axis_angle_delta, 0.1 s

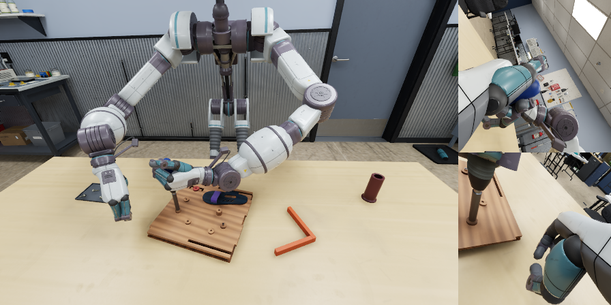R 806 -249 54, 0 0 -100, 87 50 0, 1, tips 24 43 133, 27 74 135, 8 54 93. L 735 -166 209, -25 -91 34, -96 26 0, 0, tips 86 -117 98, 31 -43 90, 8 -42 75. Base. Camera 1233 127 550, -85 -9 -52, -8 100 -3

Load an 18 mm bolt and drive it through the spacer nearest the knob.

right position: 0.1 0.0 -0.1; gripper: 0.1; thumb: 0.0 -0.1 0.0; index: 0.0 0.0 0.0; middle: 0.0 0.0 0.0
left position: 0.0 0.1 -0.4; rotation: -0.71 0.70 0.01 1.0; thumb: -0.2 -0.1 0.1; index: 0.1 0.0 -0.6; middle: 0.0 -0.3 -0.6
base: 0.0 0.0 0.0
